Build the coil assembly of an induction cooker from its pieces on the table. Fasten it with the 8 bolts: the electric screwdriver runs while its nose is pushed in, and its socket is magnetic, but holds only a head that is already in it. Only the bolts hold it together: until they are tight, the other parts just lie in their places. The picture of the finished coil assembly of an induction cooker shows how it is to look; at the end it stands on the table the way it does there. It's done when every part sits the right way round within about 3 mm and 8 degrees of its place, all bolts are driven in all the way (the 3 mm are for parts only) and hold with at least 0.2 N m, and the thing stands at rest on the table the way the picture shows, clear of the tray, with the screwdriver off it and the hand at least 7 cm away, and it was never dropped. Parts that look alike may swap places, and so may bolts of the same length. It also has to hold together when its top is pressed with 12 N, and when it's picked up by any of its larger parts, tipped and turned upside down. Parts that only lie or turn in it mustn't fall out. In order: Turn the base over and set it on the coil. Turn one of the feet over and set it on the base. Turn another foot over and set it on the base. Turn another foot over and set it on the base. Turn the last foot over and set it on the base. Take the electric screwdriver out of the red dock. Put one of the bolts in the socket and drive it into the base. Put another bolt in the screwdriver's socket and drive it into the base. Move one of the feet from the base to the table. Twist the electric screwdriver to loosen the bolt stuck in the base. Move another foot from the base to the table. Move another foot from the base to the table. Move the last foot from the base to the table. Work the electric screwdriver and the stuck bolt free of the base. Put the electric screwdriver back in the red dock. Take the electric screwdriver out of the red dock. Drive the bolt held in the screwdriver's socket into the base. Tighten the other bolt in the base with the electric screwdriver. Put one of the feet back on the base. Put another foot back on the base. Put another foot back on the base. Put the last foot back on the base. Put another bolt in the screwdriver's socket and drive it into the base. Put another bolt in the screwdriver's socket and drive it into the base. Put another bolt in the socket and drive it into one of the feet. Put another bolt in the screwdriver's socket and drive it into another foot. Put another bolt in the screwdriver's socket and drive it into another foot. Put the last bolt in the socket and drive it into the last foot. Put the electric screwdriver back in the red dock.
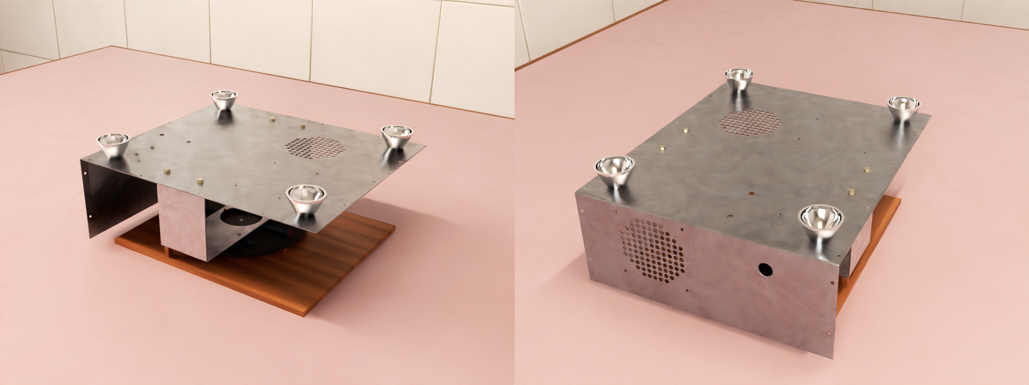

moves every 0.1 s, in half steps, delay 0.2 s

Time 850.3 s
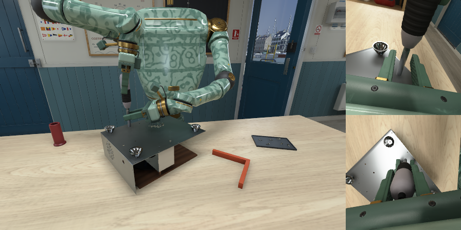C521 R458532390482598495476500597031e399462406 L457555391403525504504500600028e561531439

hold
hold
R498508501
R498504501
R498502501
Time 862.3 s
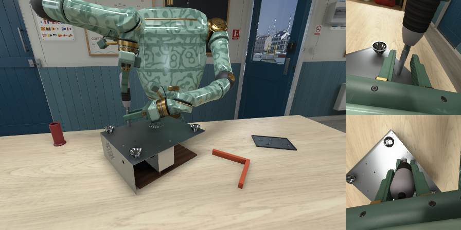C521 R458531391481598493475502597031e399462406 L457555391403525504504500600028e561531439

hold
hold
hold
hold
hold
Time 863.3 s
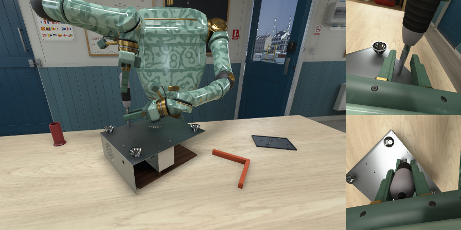C521 R458531391481598493475502597031e399462406 L457555391403525504504500600028e561531439

hold
hold
hold
hold
hold
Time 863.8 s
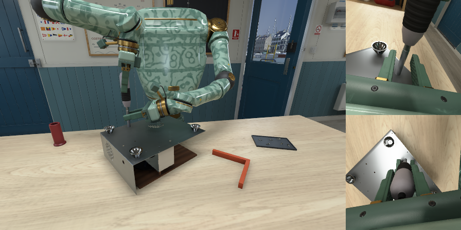C521 R458531391481598493475502597031e399462406 L457555391403525504504500600028e561531439

hold
hold
hold
hold
hold
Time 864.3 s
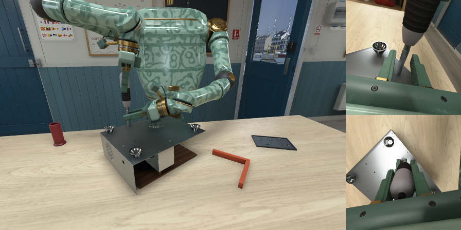C521 R458531391481598493476502597031e399462406 L457555391403525504504500600028e561531439

hold
hold
hold
hold
hold
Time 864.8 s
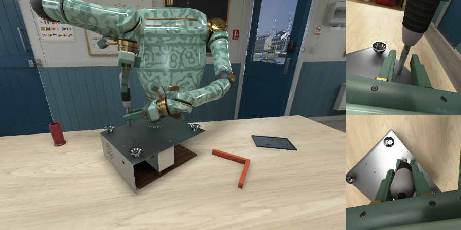C521 R458531391481598493476502597031e399462406 L457555391403525504504500600028e561531439

hold
hold
hold
hold
hold
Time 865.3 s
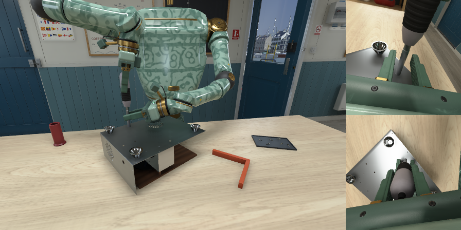C521 R458531391481598493475502597031e399462406 L457555391403525504504500600028e561531439

hold
hold
hold
hold
hold
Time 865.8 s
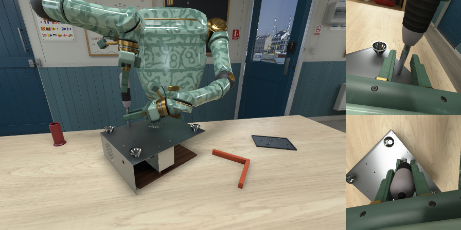C521 R458531391481598493475502597031e399462406 L457555391403525504504500600028e561531439

hold
hold
hold
hold
hold
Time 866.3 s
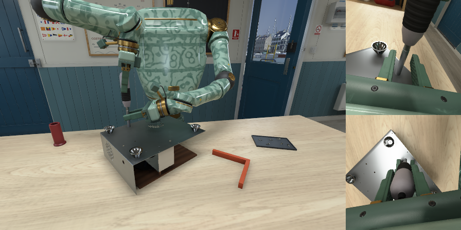C521 R458531391481598493475502597031e399462406 L457555391403525504504500600028e561531439

hold
hold
hold
hold
hold
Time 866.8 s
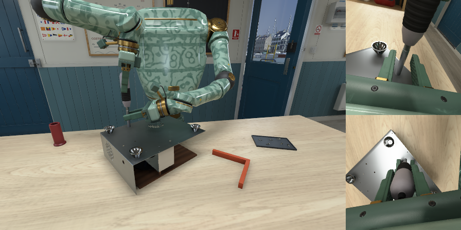C521 R458531391481598493475502597031e399462406 L457555391403525504504500600028e561531439

hold
hold
hold
hold
hold
